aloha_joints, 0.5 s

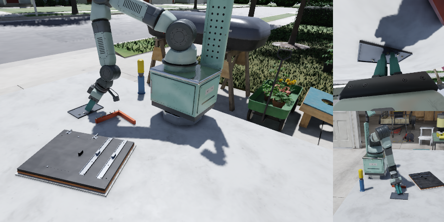R joints 66 61 16 130 12 -46 -21, 276 -372 24, 34 -44 -83, 80 60 0, 13. Camera 778 489 527, -70 -53 -48, -61 79 3
[1.157, 1.069, 0.278, 2.276, 0.209, -0.801, -0.362, 0.14]

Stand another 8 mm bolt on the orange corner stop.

[1.160, 1.084, 0.278, 2.275, 0.192, -0.825, -0.356, 0.14]
